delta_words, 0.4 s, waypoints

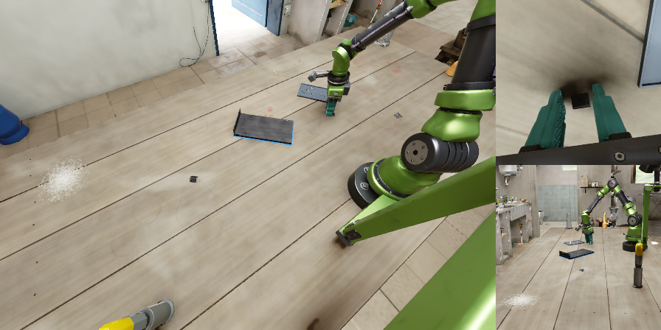R 338 507 576, 16 99 -5, 28 1 96, 33. Camera 531, 0 85 52, 100 0 0

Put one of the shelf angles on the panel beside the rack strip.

R down 9 away 1 tipaway 0 close 2
